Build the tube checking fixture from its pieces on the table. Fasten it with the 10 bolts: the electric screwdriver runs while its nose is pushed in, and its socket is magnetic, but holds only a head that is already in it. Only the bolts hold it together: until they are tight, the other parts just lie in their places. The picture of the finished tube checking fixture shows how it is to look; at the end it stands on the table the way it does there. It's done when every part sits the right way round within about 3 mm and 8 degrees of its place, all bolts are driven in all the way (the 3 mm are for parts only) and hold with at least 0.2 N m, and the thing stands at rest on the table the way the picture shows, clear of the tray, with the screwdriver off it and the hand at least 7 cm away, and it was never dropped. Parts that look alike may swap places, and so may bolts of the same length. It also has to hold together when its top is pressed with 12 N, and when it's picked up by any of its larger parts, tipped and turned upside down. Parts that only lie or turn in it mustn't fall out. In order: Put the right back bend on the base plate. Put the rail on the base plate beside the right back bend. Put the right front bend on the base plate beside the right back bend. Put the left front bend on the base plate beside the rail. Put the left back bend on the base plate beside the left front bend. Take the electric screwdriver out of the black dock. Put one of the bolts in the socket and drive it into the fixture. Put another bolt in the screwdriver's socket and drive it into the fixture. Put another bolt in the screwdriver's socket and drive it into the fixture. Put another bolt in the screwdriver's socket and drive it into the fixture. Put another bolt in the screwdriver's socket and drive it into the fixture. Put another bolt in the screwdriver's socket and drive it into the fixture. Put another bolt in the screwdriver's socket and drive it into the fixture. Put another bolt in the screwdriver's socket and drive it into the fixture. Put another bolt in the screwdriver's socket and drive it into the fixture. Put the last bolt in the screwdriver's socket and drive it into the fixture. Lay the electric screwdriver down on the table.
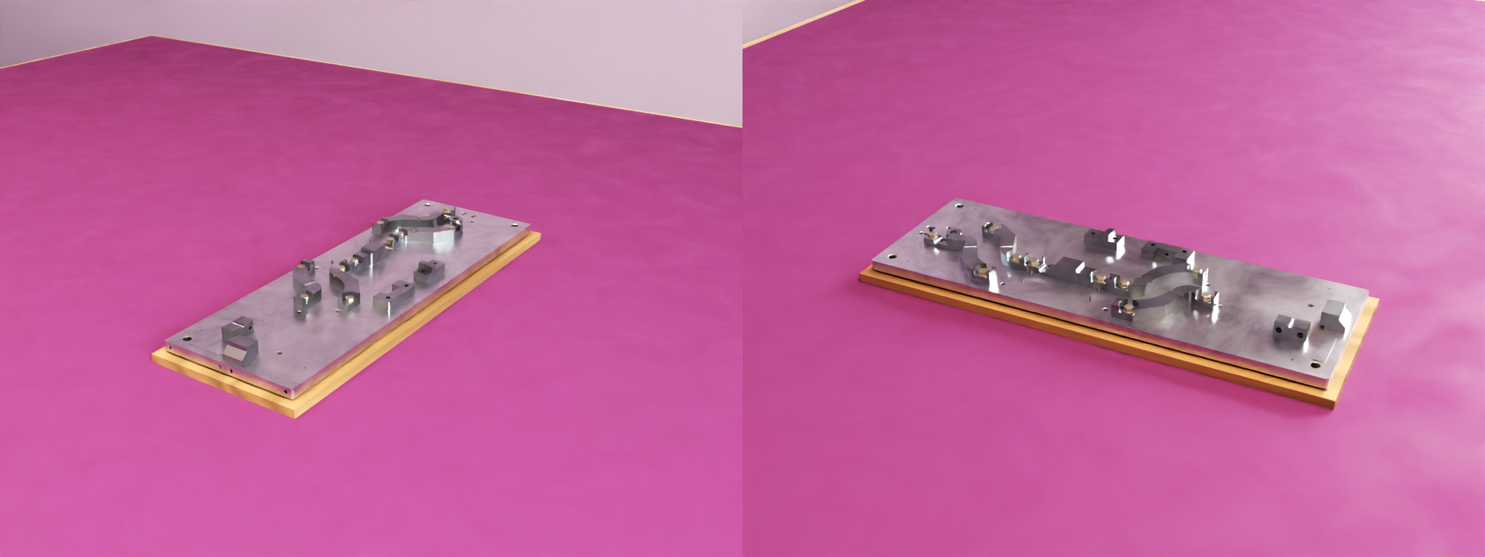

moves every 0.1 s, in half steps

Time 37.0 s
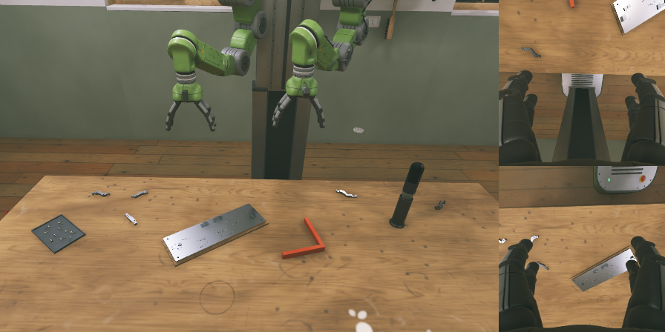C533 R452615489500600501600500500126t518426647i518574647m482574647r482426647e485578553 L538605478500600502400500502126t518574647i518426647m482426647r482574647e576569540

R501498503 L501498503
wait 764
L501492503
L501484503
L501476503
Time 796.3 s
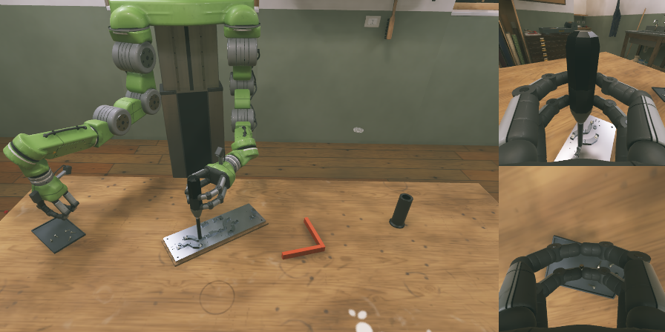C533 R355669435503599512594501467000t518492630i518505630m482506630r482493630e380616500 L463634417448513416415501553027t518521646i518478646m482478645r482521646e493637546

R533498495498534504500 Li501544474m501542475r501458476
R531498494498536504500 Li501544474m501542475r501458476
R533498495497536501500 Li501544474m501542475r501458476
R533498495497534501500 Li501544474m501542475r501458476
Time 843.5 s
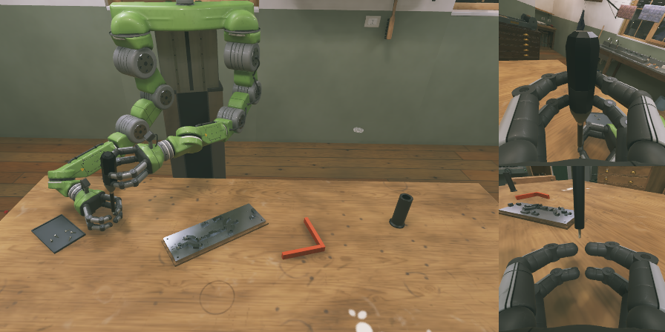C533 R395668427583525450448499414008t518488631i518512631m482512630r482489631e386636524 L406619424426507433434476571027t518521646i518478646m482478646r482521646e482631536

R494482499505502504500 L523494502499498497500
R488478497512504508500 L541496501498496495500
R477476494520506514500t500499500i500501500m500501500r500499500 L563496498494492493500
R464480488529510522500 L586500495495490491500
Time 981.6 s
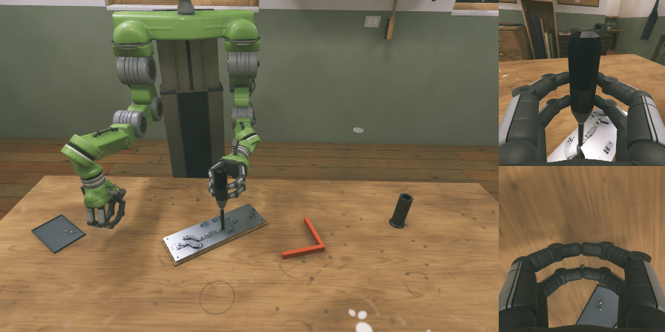C533 R394669425511599498473501404000t518493630i518506630m482507631r482494630e394621503 L480634428472513405404501529027t518522646i518479645m482479645r482522646e492642563

R522506505500532500500e507516510 Li501541478m501539479r501456473
R519506502498530499500 Lt500469485i501541477m501540478r501456473e499494502
R514518502500526500500 Li501541477m501540478r501456473
R513522501500520500500 Lm501541478
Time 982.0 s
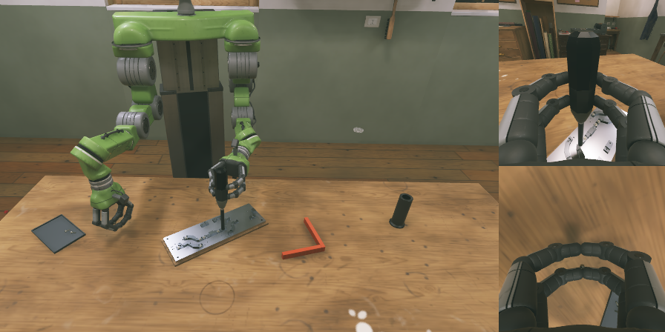C533 R398672425510599496454501411000t518493630i518506630m482507631r482494630e395623505 L480634428471513405404501529027t518521646i518479645m482479645r482522646e492641563

R510526502498514499500 Lm501541478
R505526502498508499500
R503526503500504500500 Li501542476m501541477r501457473
R502520501 Li501542476m501541477r501457473
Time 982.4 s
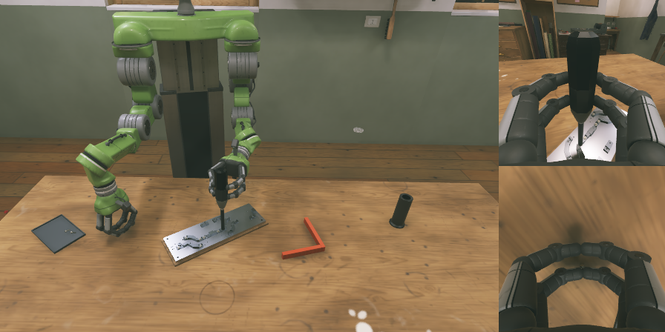C533 R399678425510599495449501414000t518493630i518506630m482507631r482494630e395626507 L480634428471513405404501529027t518521646i518479645m482479645r482522646e492641563

R500514500 Lm501541477r501457473
R499508502 Li501542477
R499504502 Li501542477
Li501542477
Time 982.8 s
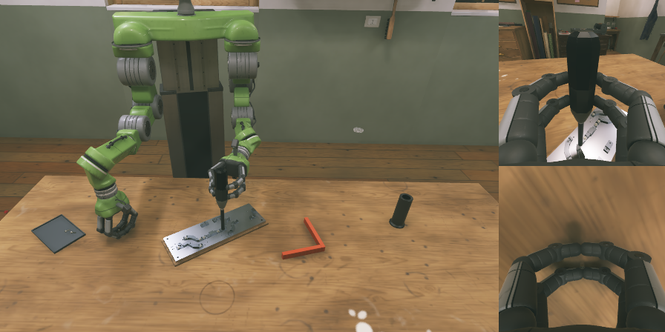C533 R398679425510599494449500414000t518493630i518506630m482507631r482494630e395627507 L480634428471513405404501529027t518521646i518478646m482479645r482522646e492641563

Li501542476m501541477r501457473
R502500501t500500499i500499499m500498498r500500499 Li501542476m501541477r501457473
Rt500496500i500504500m500503499r500495500 Li501542476m501541477r501457473
Rt500494501i500508501m500506500r500492501 Li501542476m501541477r501457473
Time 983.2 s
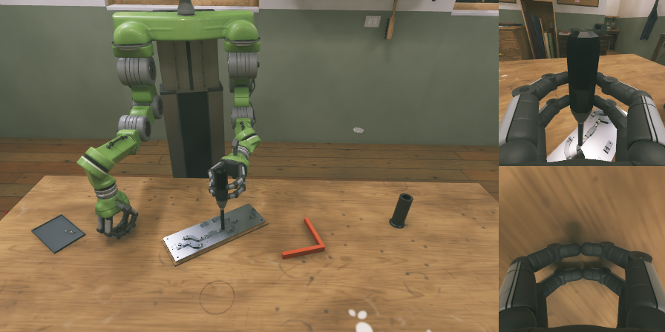C533 R398680425510599495449500414000t518491630i518507630m482508630r482493629e395627507 L480634428471513405404501529027t518521646i518478646m482479645r482521646e492641563

Rt500494501m500507501
Lm501541478
Ri500502500 Lm501541478
Lm501541478
Lr501457473
Lm501541477r501457473
Lm501541477r501457473
Lr501457473
Lr501457473
Lr501457473
Li501542477m501541478
Li501542477m501541478
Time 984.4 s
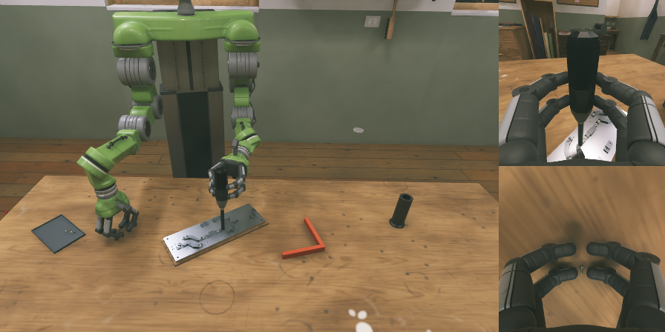C533 R399679425510599494449500414011t518486631i518513631m482514631r482487631e395627507 L480634428471513405404501529027t518521646i518478646m482479645r482521646e492641563

Lr501457473
Lr501457473
Li501542476m501541477r501457473
Li501542476m501541477r501457473
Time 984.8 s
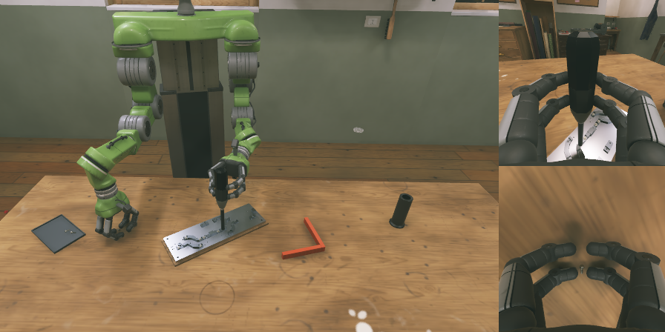C533 R398679425510599494449500414011t518486631i518513631m482514631r482487631e395627507 L480634428471513405404501529027t518521646i518478646m482479645r482521646e492641563

Li501542476m501541477r501457473
Li501542476r501457473
Lr501457473
hold
hold
hold
Lt500469484
hold
hold
Lt500470485
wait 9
Lm501541478
Lm501541478
R499498502i500501500 L501506503m501541478
R497494503 L501502503
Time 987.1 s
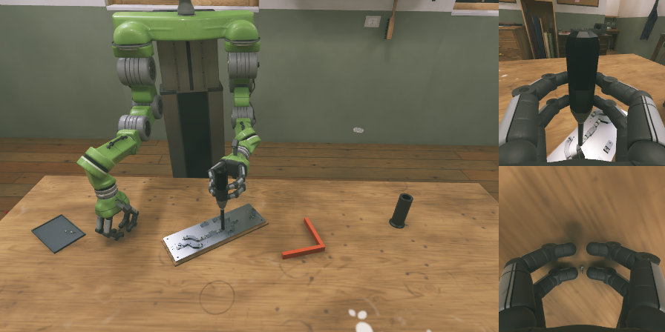C533 R398679425510599494449500414011t518486631i518513631m482514631r482487631e395627507 L480634428471513405404501529027t518521646i518478646m482478645r482521646e492641563

R490492508504500506500e501506498 L499498502m501541477r501457473
R483492514508500512500i500499500 L499492502i501543476m501541477r501457473
R476494518509500515500i500499500e502506496 L501484503m501541477r501457473
R472496518509500515500t500501500m500499500r500501500 L503476503m501541477r501457473
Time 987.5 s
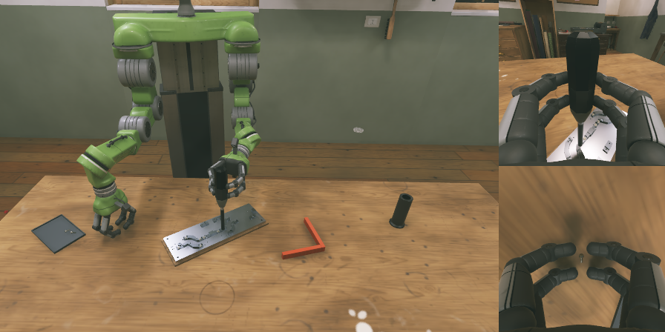C533 R395678428503600498449500414012t518486631i518514631m482514631r482487631e396628506 L480633428471514405404501529027t518521646i518478646m482478645r482521646e492641563

R476504518508500512500i500499500 L503464503m501541477r501457473
R486504511506500507500 L501454503m501541477r501457473
R495508506 L500468504i501543476m501541477e500498491
R499506502 L499474502i501543476m501541477
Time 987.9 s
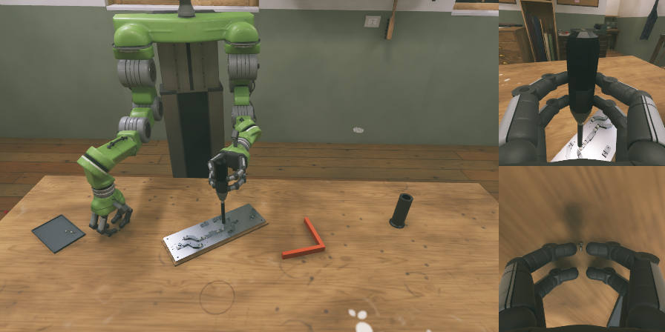C533 R391679430497600503449501414010t518487631i518513631m482513631r482487631e396628506 L480626428471514405404501529027t518521646i518478646m482478645r482521646e492640562

R501504503 L499482502i501543476m501541477
Li501543476m501541477r501457474
Li501543476m501541477r501457474
Li501543476m501541477
Li501543476m501541477
Li501543476m501541477
Li501543476m501541477
Li501543476m501541477
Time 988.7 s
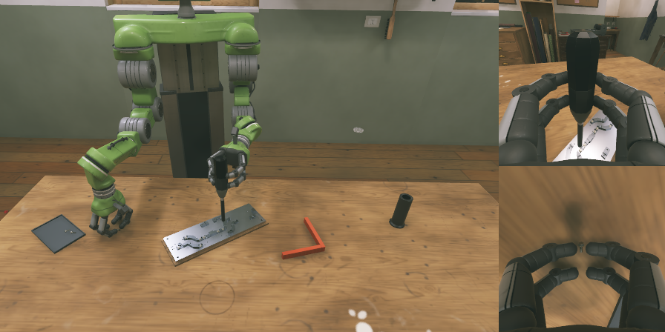C533 R391680430497600503449501414009t518488630i518513630m482513631r482487631e396629506 L480625428471514405404501529027t518521646i518478646m482478645r482521646e492640562

Li501543476m501541477
Li501543476m501541477
Li501543476m501541477
Li501543476m501541477
Ri500501500 Li501543476m501541477
Li501543476m501541477
Li501543476m501541477
Li501543476m501541477
Li501543476m501541477
Li501543476m501541477
Ri500500501 Li501543476m501541477
Li501543476m501541477
Li501543476m501541477
Rt500499501 Li501543476m501541477
Li501543476m501541477
Li501543476m501541477
Li501543476m501541477
Li501543476m501541477
Lm501541477
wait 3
Rt500500501i500499501m500499500r500501500
Rt500504500i500495500m500495500r500505500
Rt500505500
Ri500495500m500495500r500505500
Rt500504500i500495500m500495500r500505500
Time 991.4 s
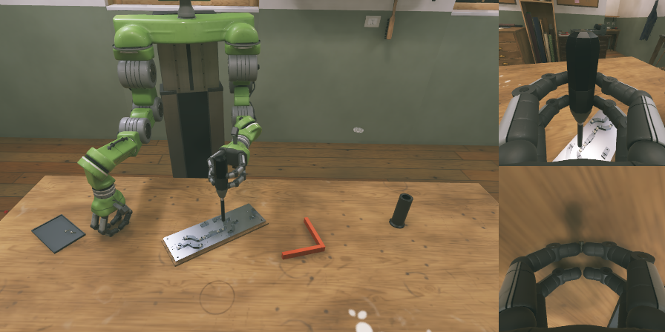C533 R391680430497600503449501414001t518492630i518508630m482508631r482492631e396629506 L480625428471514405404501529027t518521646i518478646m482478645r482521646e492640562

Rt500503500i500500501m500496500
Rt500500499i500498498m500497498r500502498
R499500502t500501498i500495497m500496496r500504496
R499496502
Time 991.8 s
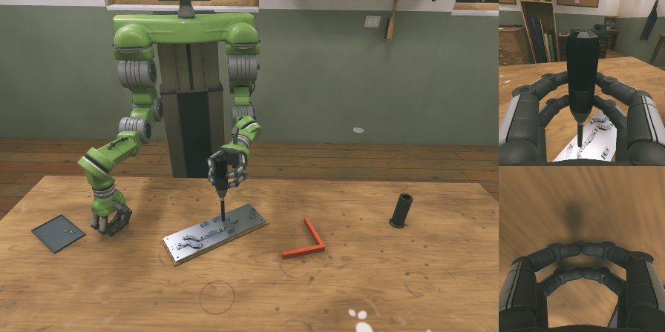C533 R391680430497600503449501414000t518493630i518507630m482506630r482493630e396629506 L480625428471514405404501529027t518521646i518478646m482478645r482521646e492640562

R500490500t500503499i500495498m500495497r500506497e502504496
R501486503t500504499i500495498m500494498
R501486503t500504498i500494497m500493497r500507497
R501488503i500493496e500504496
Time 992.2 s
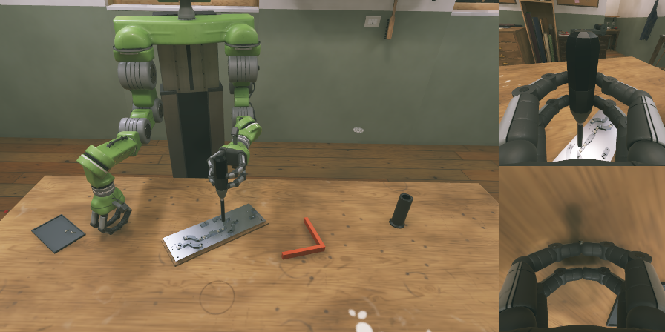C533 R391678430497600503449501414000t518493630i518506630m482506630r482494630e396629506 L480625428471514405404501529027t518521646i518478646m482478645r482521646e492640562

R501492503t500505497i500492495m500492495r500508495 L501498503e500494500
R499496502i500491495m500491495r500509495
hold
hold
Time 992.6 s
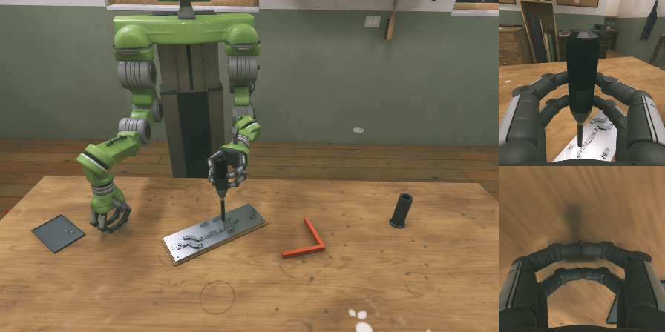C533 R391677430497600503449501414000t518493630i518506630m482506630r482494630e396629506 L480625428471514405404501529027t518521646i518478646m482478645r482521646e492639562

hold
hold
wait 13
R501500503 Le499490502
L499498502
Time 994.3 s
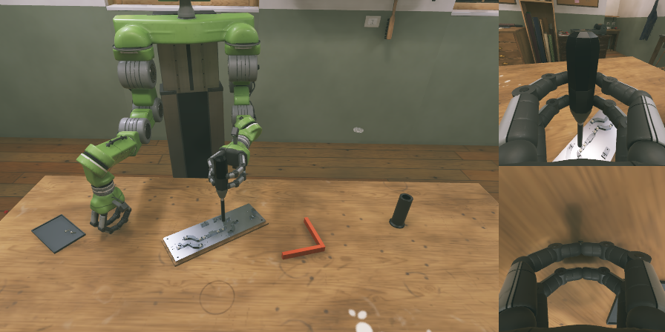C533 R391677430497600503449501414000t518493630i518506631m482506630r482494630e396629506 L480625428471514405404501529027t518521646i518478646m482478645r482521646e492639562

Ri500491494 Le501482503
Le500478504
Re501484503 Le500476504
Re501482503 Le500478504
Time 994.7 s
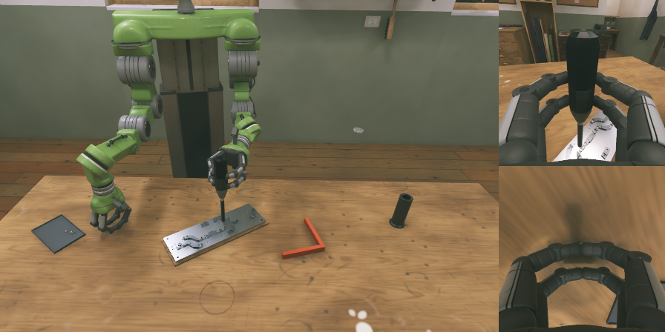C533 R391677430497600503449501414000t518493630i518506630m482506630r482494630e396627506 L480625428471514405404501529027t518521646i518478646m482478645r482521646e492635563

Re501480503 L501498503e500476504
Re501480503 Le500476504
Re501478503 Le500474504
Re501476503 Le501472503
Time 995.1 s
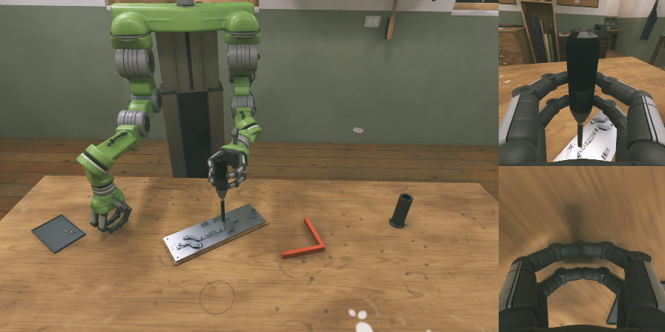C533 R391677430497600503449501414000t518493630i518506630m482506630r482494630e396622507 L480625428471513405404501529027t518521646i518478646m482478645r482521646e492629564

Re501476503 Le499472502
Re501476503 Le499472502
Re501474503 Le499472502
Re499474502 Le500474500
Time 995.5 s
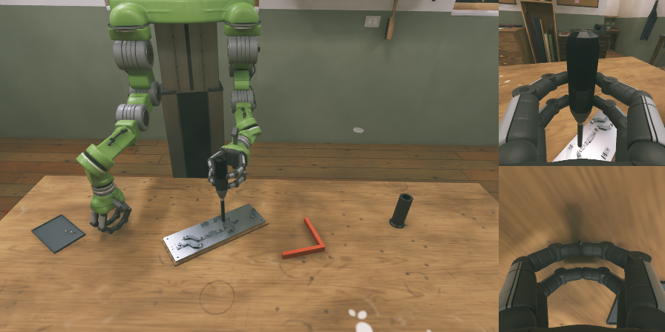C533 R391677430497600503449501414000t518493630i518506630m482506630r482494630e396616507 L480625428471513405404501529027t518521646i518478646m482478645r482521646e492623565

Re500474500 Lm500541478e500476500
Re500476500 Le500476500
Re500476500
L500498504e500482500
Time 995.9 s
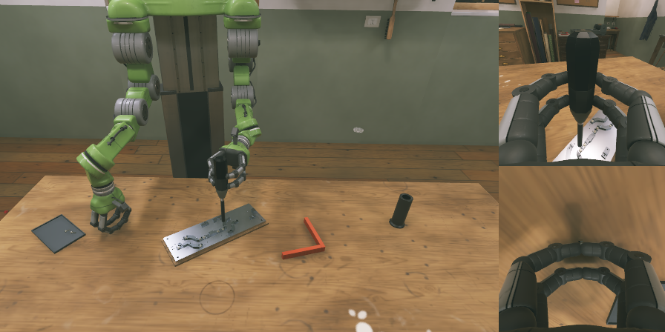C533 R391677430497600503449501414000t518493630i518506630m482506630r482494630e396611507 L480625428471514405404501529027t518521646i518478646m482478646r482521646e492618565

Re500482500
R499496502 L501494503e501484498
hold
Re500488500
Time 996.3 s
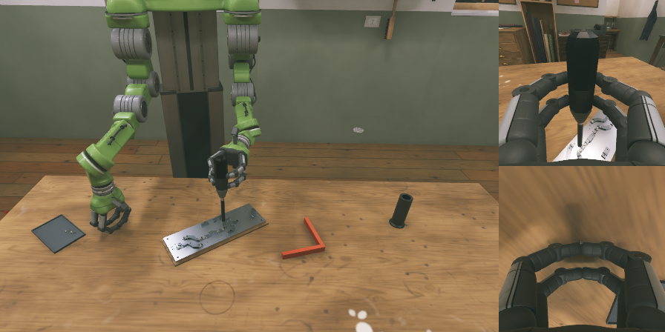C533 R391677430497600503449501414000t518493630i518506630m482506630r482494630e396608507 L480625428471513405404501529027t518521646i518478646m482478646r482521646e492615565

Lm500542477
hold
hold
hold
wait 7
